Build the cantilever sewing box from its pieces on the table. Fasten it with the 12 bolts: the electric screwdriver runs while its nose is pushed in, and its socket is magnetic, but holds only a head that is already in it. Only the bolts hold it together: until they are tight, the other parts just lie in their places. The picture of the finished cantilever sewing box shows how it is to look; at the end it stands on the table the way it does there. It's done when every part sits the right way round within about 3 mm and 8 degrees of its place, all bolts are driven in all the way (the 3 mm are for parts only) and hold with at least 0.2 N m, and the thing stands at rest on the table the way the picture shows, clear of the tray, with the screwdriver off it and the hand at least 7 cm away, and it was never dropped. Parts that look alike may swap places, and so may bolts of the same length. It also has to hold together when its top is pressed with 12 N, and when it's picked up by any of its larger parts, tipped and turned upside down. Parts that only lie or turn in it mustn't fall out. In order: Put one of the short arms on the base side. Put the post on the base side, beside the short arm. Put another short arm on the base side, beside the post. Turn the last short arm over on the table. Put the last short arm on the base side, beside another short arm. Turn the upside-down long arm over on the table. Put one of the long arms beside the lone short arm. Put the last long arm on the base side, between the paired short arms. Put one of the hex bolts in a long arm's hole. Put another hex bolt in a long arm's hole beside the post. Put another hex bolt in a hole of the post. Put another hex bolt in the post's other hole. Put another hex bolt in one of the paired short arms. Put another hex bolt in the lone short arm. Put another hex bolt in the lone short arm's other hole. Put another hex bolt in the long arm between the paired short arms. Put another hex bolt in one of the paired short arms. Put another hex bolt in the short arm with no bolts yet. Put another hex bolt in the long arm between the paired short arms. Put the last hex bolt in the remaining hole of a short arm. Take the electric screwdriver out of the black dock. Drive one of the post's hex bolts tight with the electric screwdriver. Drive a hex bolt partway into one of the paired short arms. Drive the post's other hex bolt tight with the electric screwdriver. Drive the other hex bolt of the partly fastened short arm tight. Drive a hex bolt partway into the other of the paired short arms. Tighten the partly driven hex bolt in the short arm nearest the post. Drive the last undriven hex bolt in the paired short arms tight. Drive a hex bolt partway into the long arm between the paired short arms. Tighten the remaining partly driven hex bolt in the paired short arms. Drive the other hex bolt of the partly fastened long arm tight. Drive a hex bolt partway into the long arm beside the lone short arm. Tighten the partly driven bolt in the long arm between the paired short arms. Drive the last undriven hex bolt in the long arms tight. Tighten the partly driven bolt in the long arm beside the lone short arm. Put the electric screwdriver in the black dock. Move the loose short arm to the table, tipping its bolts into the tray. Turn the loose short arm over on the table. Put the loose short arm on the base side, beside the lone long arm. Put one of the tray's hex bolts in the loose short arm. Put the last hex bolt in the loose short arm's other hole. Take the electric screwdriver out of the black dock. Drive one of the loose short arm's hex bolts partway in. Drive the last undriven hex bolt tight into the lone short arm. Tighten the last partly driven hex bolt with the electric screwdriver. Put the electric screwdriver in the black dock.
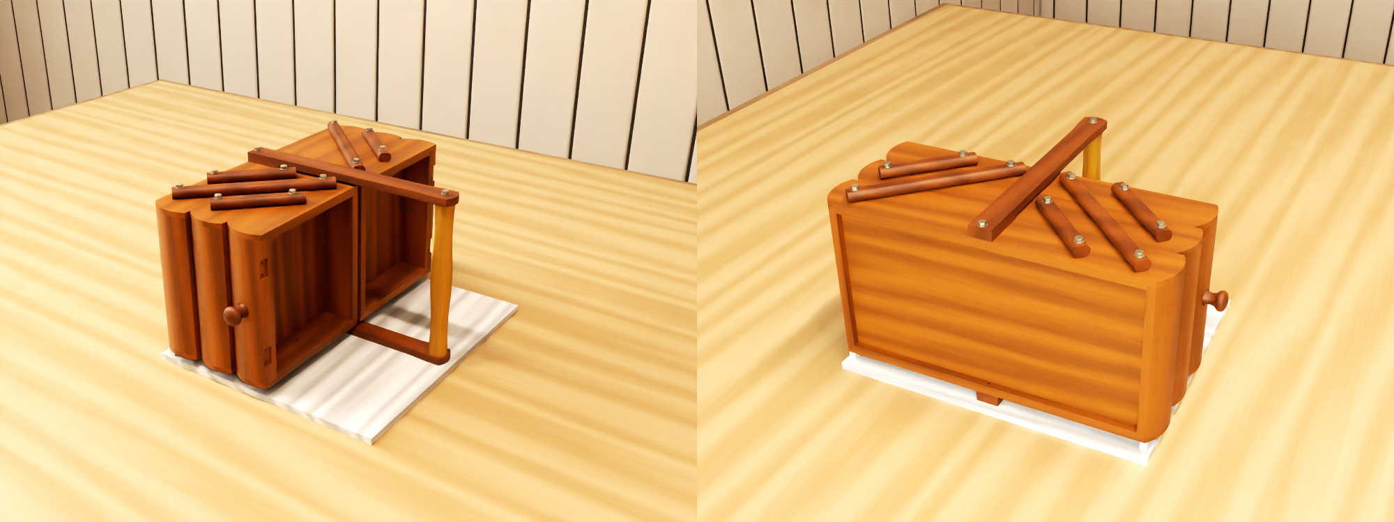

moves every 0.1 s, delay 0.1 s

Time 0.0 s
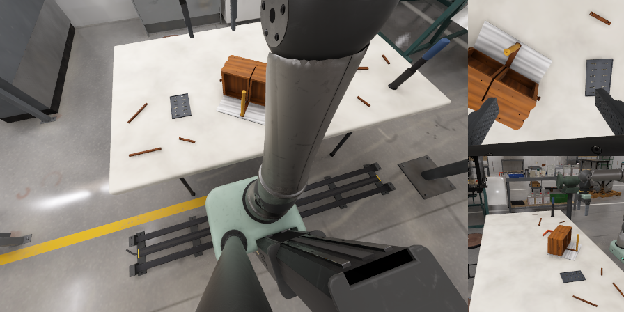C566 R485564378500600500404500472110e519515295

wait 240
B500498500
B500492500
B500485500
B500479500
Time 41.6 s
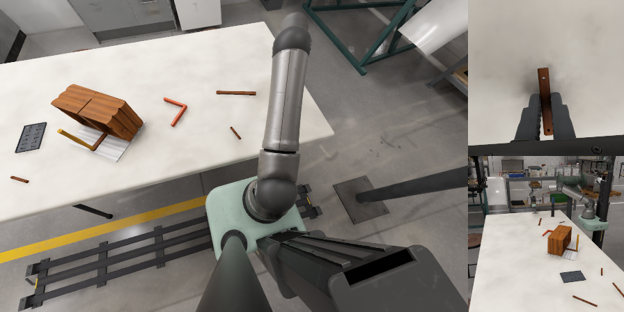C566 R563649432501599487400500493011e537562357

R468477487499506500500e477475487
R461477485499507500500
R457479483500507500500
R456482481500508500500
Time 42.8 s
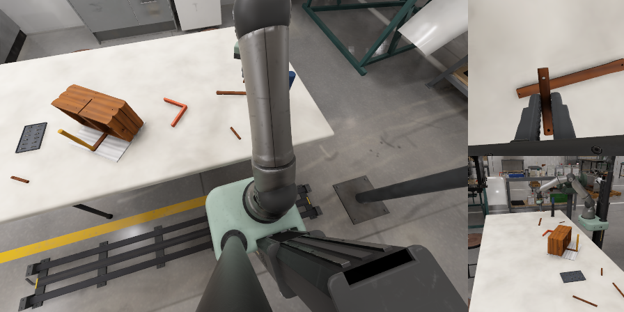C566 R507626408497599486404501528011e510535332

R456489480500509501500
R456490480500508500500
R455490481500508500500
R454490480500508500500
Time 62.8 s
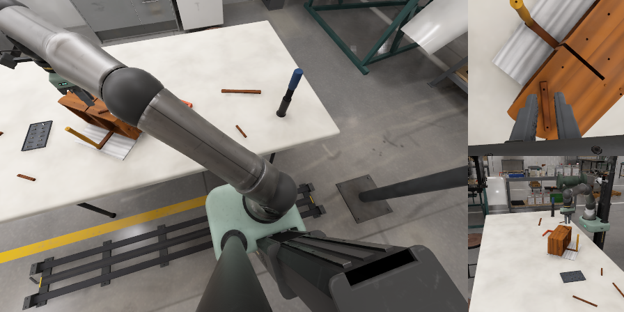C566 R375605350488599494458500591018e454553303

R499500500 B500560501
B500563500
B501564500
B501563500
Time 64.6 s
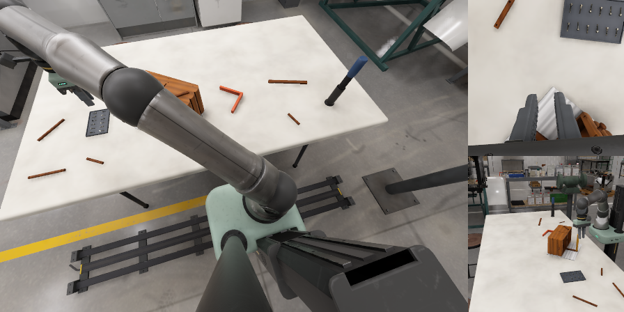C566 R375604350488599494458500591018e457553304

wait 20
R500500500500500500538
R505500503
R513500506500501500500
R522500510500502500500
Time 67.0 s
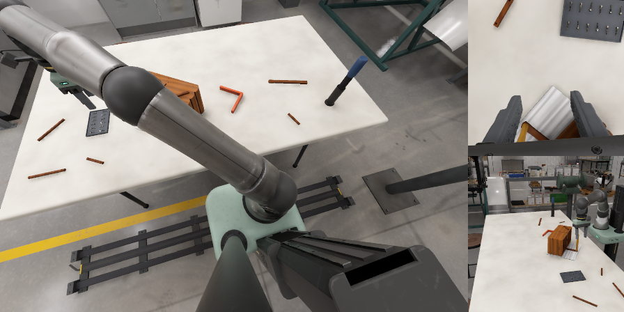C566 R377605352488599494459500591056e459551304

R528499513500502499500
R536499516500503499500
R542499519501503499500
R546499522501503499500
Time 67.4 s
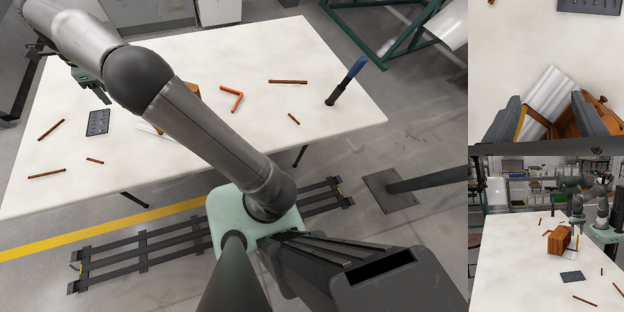C566 R392604359489599495463500593056e468541303

R546500524500503499500
R546500524500504499500
R546499523500504498500
R546499523500504498500
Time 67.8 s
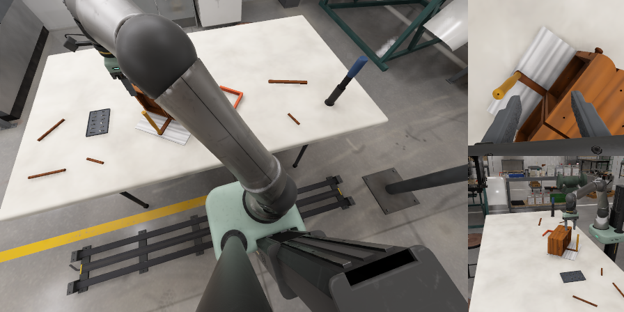C566 R413604369490599496468500595056e478533304

R545501523501503499500
R545501522501503499500
R546500522500504499500
R547500522500504499500
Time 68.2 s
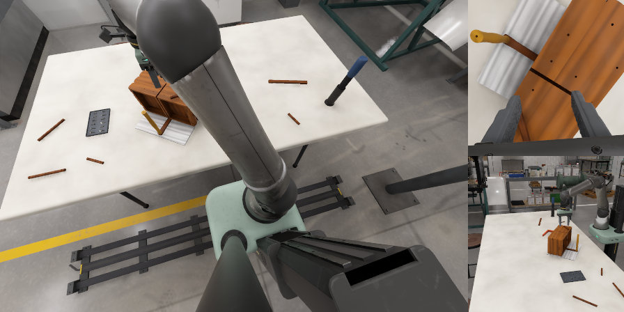C566 R433605379491600497473500596056e486529306

R547501522500503499500
R547500523500503498500
R548499523500504498500
R548498521500504499500
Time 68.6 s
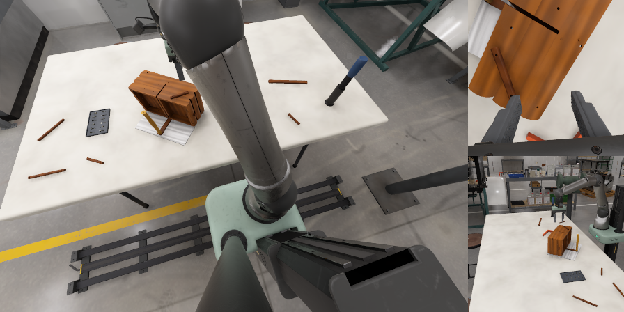C566 R454605389493600498478501598056e493527309

R548499520501503499500
R547500521501503499500e509500508
R547500523500503499500
R547500523500504499500
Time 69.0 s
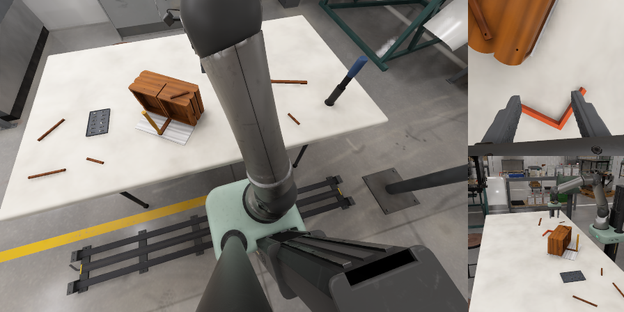C566 R475604399494600499483500599056e497527313

R547500523500504498500
R545500522500503498500
R543501523500503499500
R545500523500504499500
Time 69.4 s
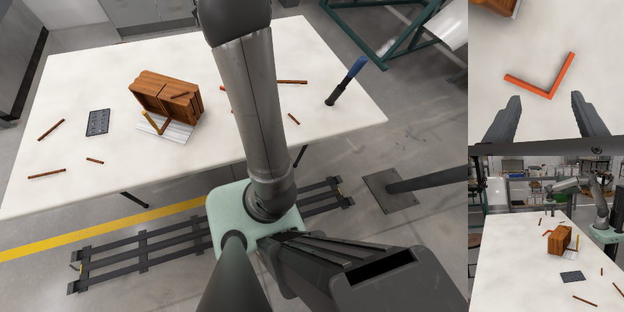C566 R495604409496600499488501599056e502529320

R547500523500504499500
R547501523501503499500
R547501522501503499500
R547500522500504499500
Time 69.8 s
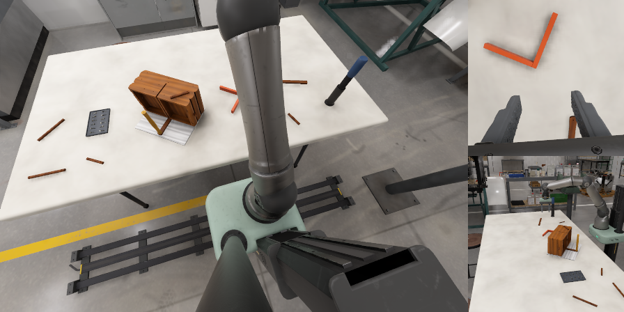C566 R518604420497600499494501600056e508534330

R546500522500504499500
R545499521500503499500
R545499519500503499500
R542500517501503499500
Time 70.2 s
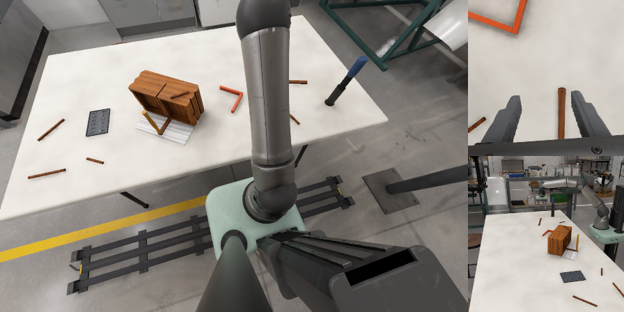C566 R538604429498600499500501600056e516541341

R536501515501503499500
R529501513500502499500
R524501512500501499500
R518500509500501499500
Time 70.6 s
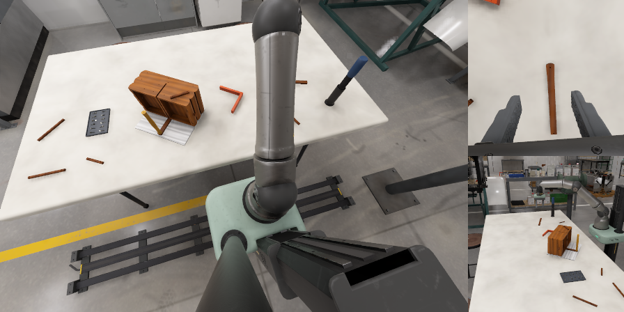C566 R549604434500600499502501600056e524548348

R513500506
R507500504500501500500
hold
hold
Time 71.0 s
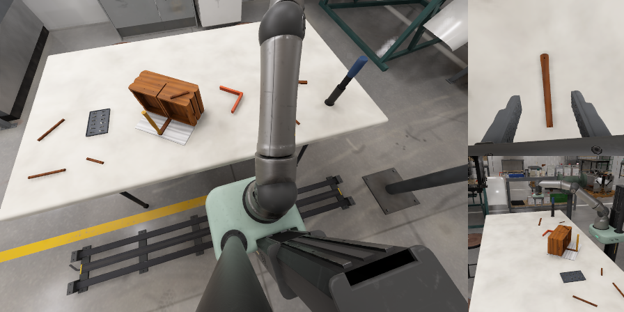C566 R553604436500600499504501600056e527550350

hold
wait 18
R501501500500500500473
R507504500
R514508499
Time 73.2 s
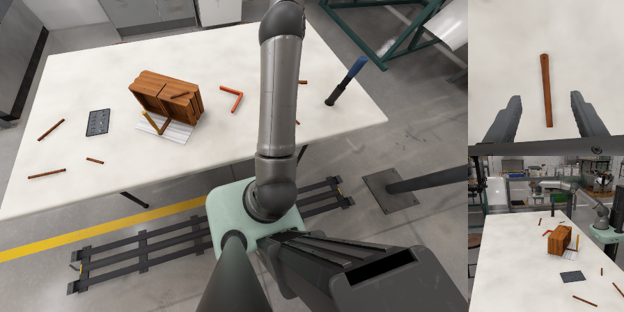C566 R553604436500600499503501600030e527550350

R522512498
R527516498
R534523498
R538529498
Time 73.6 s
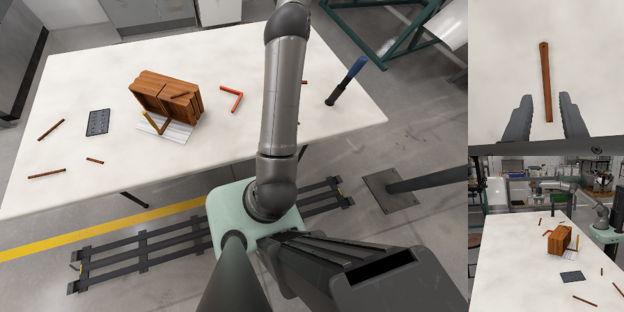C566 R566612435500600499503501600029e532553352

R539534498500501500500
R537536497
R534539497e512515508
R530540497
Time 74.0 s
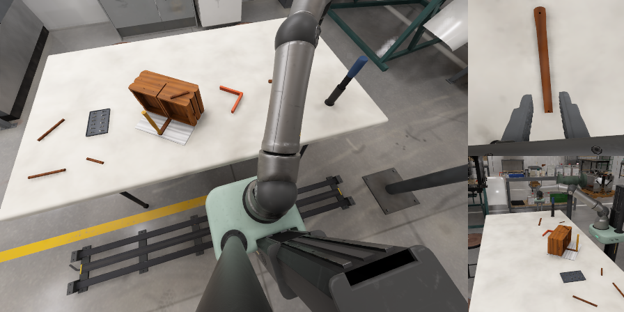C566 R580626434500600499504501600029e540559355

R524540498
R520538497
R513534498
R507531499
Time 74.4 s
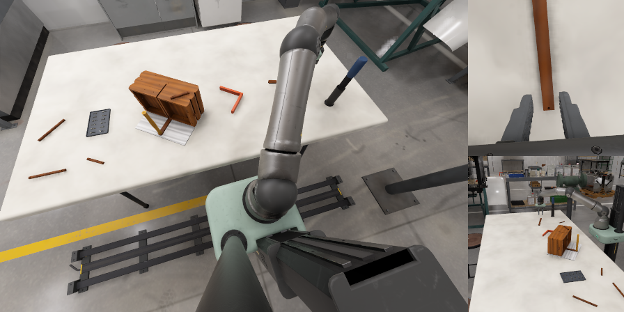C566 R590644433500600499504501600029e544567359

R504526500
R502521500
R501515500
R500510501
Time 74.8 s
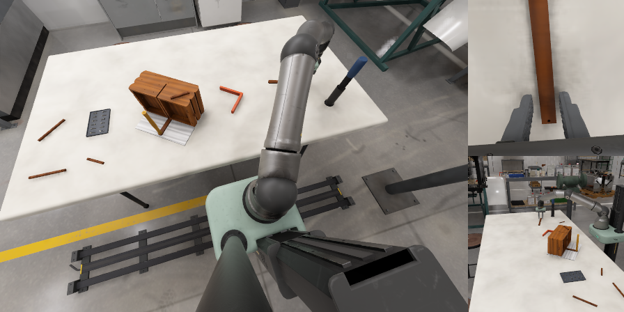C566 R592654433500600499504501600029e545571360

R500505500
R500501500
R500501500
hold
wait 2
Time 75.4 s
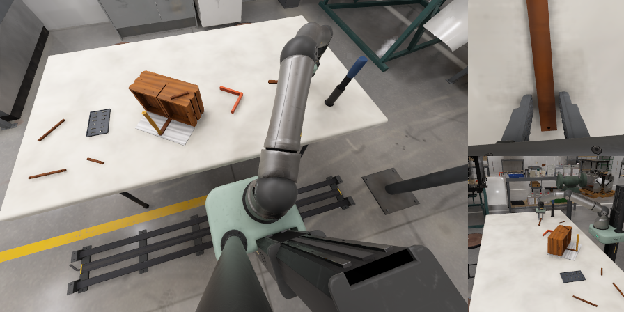C566 R592656433500600499504501600029e546571361

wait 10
R500501500500500500497
hold
R500501500500500500497
hold
R500501500500500500497
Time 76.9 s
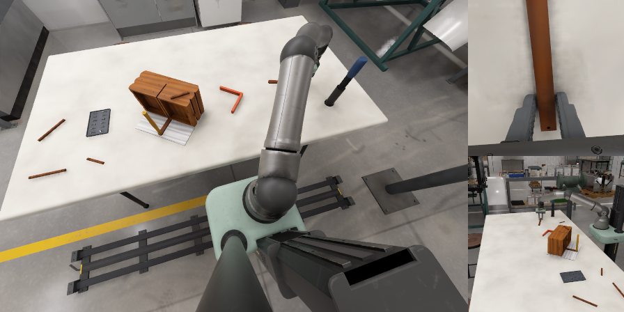C566 R592656433500600500504500600023e545571360

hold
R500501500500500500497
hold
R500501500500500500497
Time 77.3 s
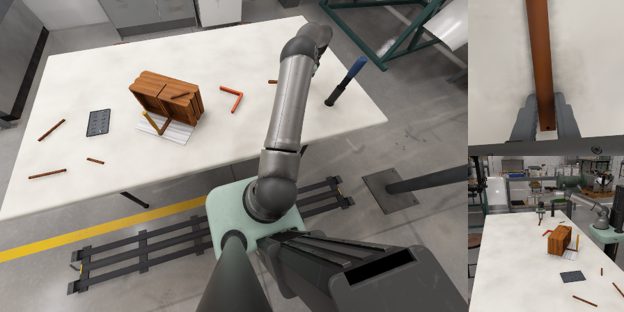C566 R592656433500600500504500600018e545571360

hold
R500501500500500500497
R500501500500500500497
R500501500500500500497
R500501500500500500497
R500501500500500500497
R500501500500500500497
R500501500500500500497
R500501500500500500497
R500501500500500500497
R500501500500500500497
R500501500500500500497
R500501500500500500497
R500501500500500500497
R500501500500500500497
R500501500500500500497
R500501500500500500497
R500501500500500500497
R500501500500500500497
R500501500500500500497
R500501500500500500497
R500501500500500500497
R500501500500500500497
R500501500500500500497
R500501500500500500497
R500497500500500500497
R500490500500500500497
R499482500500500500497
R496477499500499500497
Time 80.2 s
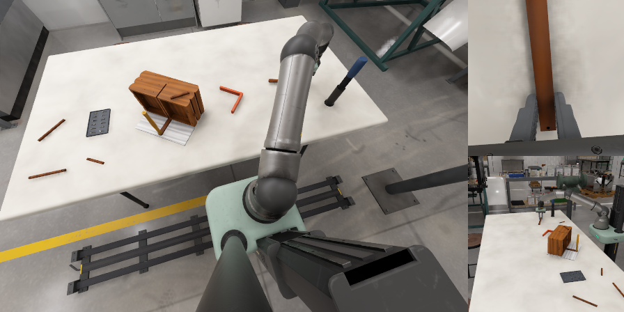C566 R592652433500600500504500600018e545569360

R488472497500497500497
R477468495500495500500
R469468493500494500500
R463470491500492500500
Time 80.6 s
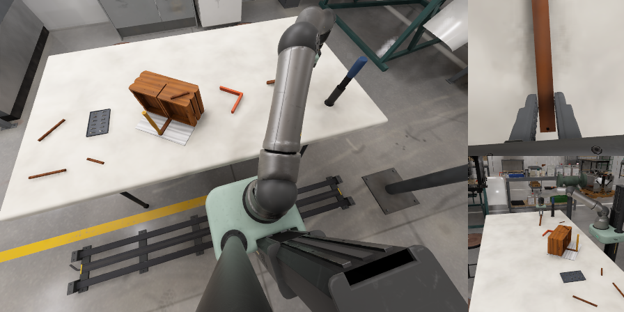C566 R581637431500600500496500600015e539559355

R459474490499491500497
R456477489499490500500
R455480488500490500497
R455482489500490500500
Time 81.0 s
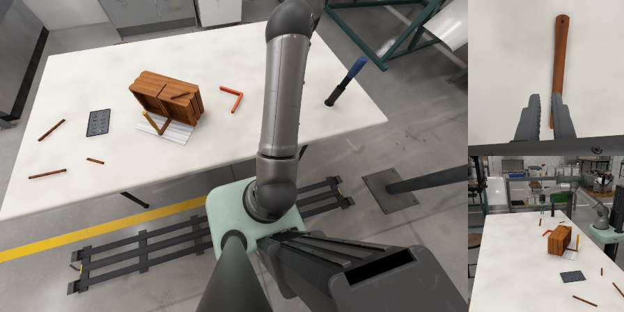C566 R564628426500600500483500599008e527546347

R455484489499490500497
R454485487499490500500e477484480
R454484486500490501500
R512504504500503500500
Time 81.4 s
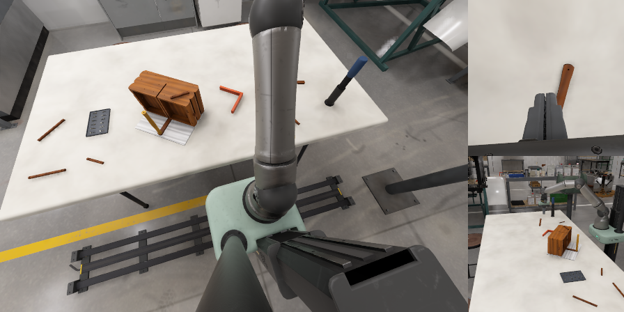C566 R544620421500600501468499595000e518538338

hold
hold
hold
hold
